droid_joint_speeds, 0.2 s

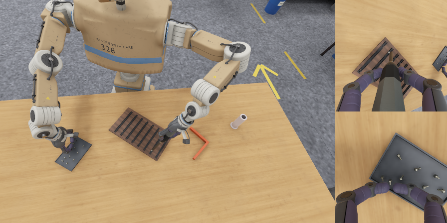R joints 91 -6 -133 25 -66 45 120, 516 -172 772, -8 11 -99, 98 17 -6, 5, tips 0 -11 130, 0 11 131. L joints 121 49 -121 97 -54 23 -101, 467 276 914, 18 -38 -91, 38 -83 41, 23, tips 0 19 145, 0 -21 146. Torso joints 420. Base. Camera 748 228 1637, -50 5 -86, -11 99 12

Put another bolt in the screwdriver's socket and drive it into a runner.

[0.00, 0.00, 0.00, 0.00, 0.00, 0.00, 0.00, 0.96, 0.000, 0.000, 0.000, 0.000, 0.000, 0.000, 0.16, -0.03, 0.05, -0.05, -0.15, 0.15, 0.01, 0.94, 0.000, 0.000, 0.000, 0.000, 0.000, 0.000, 0.000, 0.000, 0.000, 0.00]
